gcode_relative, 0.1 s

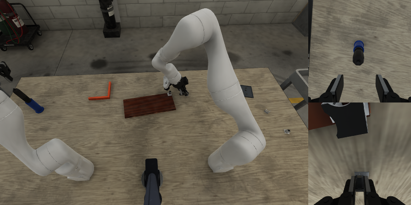R 488 -235 32, -5 -53 -85, 100 -9 0, 12. L 419 667 286, 0 0 -100, 22 -98 0, 51. Camera -90 -4 813, 55 -3 -84, -5 -100 0

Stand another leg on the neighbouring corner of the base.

T1 G91 G1 X0.0 Y0.0 Z0.0 A0.0 B0.0 C0.0 S24.9
